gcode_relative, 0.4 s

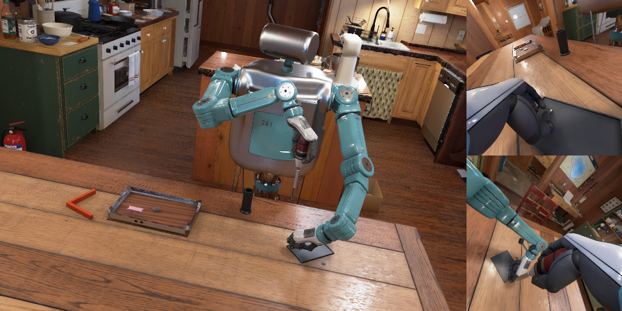R 428 95 345, 1 -4 -100, 59 81 -2, 26, tips 15 25 124, 23 66 125, 6 66 124. L 474 159 11, -34 2 -94, 2 100 1, 2, tips 18 -34 106, 18 -60 107, 7 -44 74. Base. Camera 1662 -1 911, -89 -9 -44, -16 98 12

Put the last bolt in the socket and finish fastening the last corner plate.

T1 G91 G1 X0.0 Y0.0 Z0.0 A0.0 B0.0 C0.0 S10.6
T2 G91 G1 X-3.4 Y-1.2 Z-5.5 A-0.1 B0.0 C-2.2 S2.3
